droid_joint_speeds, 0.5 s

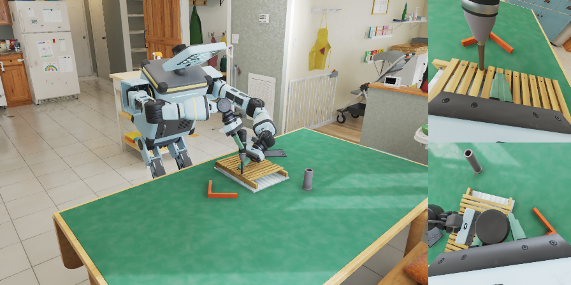R joints 119 16 -87 80 -110 69 -138, 652 -4 202, 47 22 -86, 43 -90 -1, 36. L joints 99 24 -89 61 -42 52 -84, 609 24 61, -3 -85 -53, -100 4 0, 0. Torso joints 386. Base. Camera 1716 -1017 804, -73 57 -37, 62 78 0

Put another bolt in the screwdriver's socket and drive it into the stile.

[-0.06, 0.00, 0.06, -0.01, -0.05, 0.03, -0.02, 0.76, -0.02, -0.01, 0.00, -0.02, 0.00, 0.01, -0.02, 1.00, 0.006, 0.000, 0.000, 0.000]
